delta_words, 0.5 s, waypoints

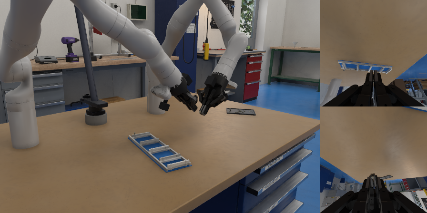R 115 252 950, 51 72 46, -61 -8 79, 14. L 176 280 999, -46 79 -41, 67 0 -74, 2. Camera 408, 0 26 96, 100 -1 0

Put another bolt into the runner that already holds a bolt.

R right 25 down 23 away 17 tipnear 2 ccw 5 tipright 4 L right 0 close 2
